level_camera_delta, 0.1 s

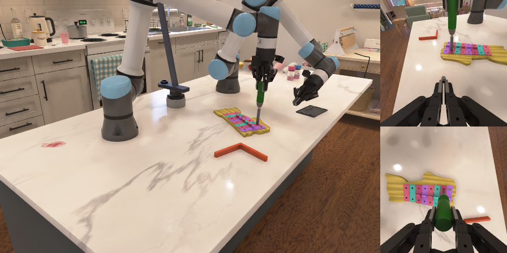R 297 319 1183, -1 100 -1, 48 0 -88, 29. L 494 419 1282, -68 50 -53, -58 7 81, 3. Camera 516, 0 39 92, 100 -1 0

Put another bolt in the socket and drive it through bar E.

R499504500500500500471 L494500493500491510497
